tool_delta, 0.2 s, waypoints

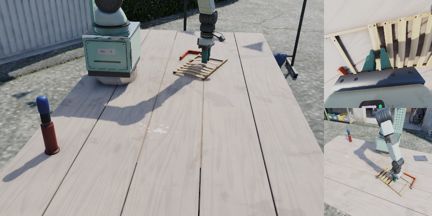R 226 600 1601, 0 100 0, -52 0 -86, 18. Camera 634, 0 48 88, 100 0 0

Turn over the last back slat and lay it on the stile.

R500502503500500499496
